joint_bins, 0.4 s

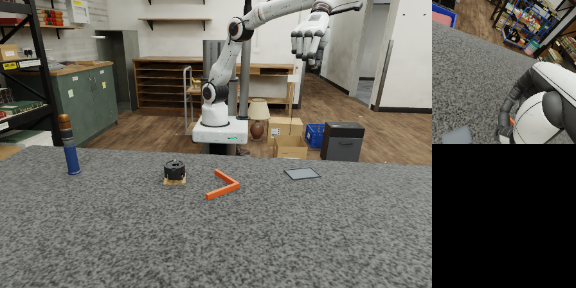R joints -51 22 58 -74 109 42, 558 396 379, 7 1 -100, 87 -49 5, 0, tips 25 58 154, 26 75 156, 10 62 95, -15 60 84, -30 58 76. Torso joints 374. Base. Camera 1559 175 487, -93 -10 -36, -11 99 1

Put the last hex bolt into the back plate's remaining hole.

128 122 153 139 107 150 1 128 128 128 128 128 128 128 128 128 128 128 128 128 128 128 160 128 128 128
